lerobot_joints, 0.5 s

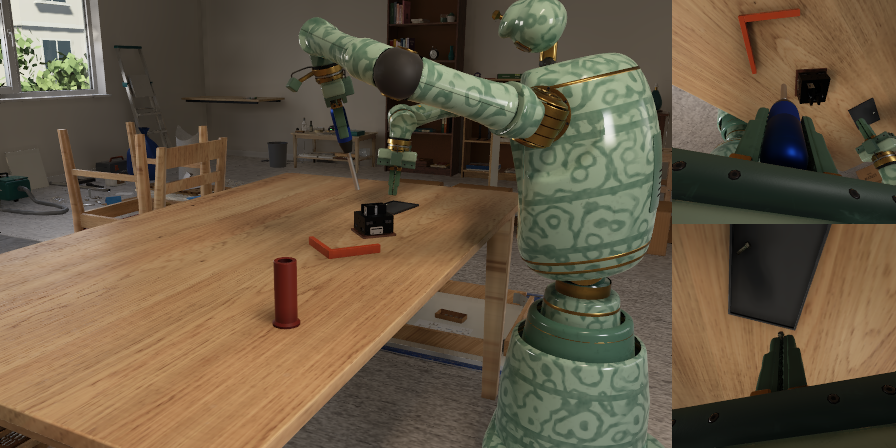R joints 106 38 -101 98 -114 84 110, 552 -151 69, 6 14 -99, -96 -27 -10, 2. L joints 128 48 -96 86 -99 121 30, 531 247 285, -13 -28 -95, 51 -84 18, 34. Torso joints 210. Base. Camera -71 1533 427, 42 -87 -25, -90 -43 0
{"right_j1.pos": 105.7, "right_j2.pos": 37.8, "right_j3.pos": -101.5, "right_j4.pos": 98.1, "right_j5.pos": -113.9, "right_j6.pos": 83.6, "right_j7.pos": 109.8, "right_grip.pos": 2, "left_j1.pos": 127.6, "left_j2.pos": 48.4, "left_j3.pos": -96.2, "left_j4.pos": 85.9, "left_j5.pos": -99.3, "left_j6.pos": 121.0, "left_j7.pos": 29.9, "left_grip.pos": 31, "t1.pos": 210.3, "forward.pos": 0.0, "left.pos": 0.0, "turn_left.pos": 0.0}

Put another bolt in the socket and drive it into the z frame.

{"right_j1.pos": 106.2, "right_j2.pos": 40.5, "right_j3.pos": -99.9, "right_j4.pos": 109.0, "right_j5.pos": -111.9, "right_j6.pos": 67.7, "right_j7.pos": 74.3, "right_grip.pos": 3, "left_j1.pos": 117.2, "left_j2.pos": 38.3, "left_j3.pos": -88.1, "left_j4.pos": 78.3, "left_j5.pos": -89.8, "left_j6.pos": 112.0, "left_j7.pos": 38.1, "left_grip.pos": 0, "t1.pos": 208.5, "forward.pos": 0.0, "left.pos": 0.0, "turn_left.pos": 0.0}
